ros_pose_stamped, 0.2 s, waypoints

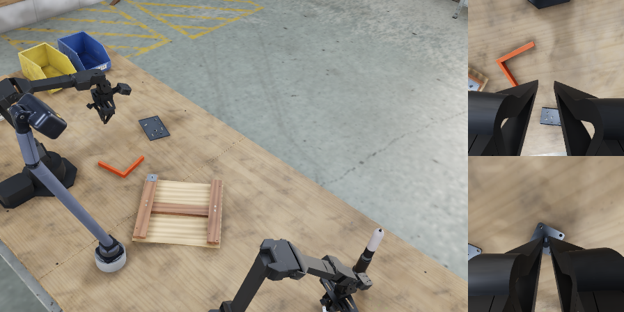R 369 -649 18, 0 0 -100, 38 92 0, 7. L 309 418 187, 0 0 -100, 25 97 1, 21. Camera -453 -778 1339, 59 43 -69, 66 -74 10
right_pose: {position: {x: 0.3695, y: -0.6494, z: 0.0184}, orientation: {x: -0.196, y: -0.981, z: 0.000, w: 0.001}}
right_gripper: {position: 0.0067}
left_pose: {position: {x: 0.3086, y: 0.4181, z: 0.1873}, orientation: {x: 0.128, y: 0.992, z: 0.002, w: 0.002}}
left_gripper: {position: 0.0206}

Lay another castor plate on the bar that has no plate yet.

right_pose: {position: {x: 0.3713, y: -0.6504, z: 0.0335}, orientation: {x: -0.196, y: -0.981, z: 0.000, w: 0.000}}
right_gripper: {position: 0.0000}
left_gripper: {position: 0.0203}
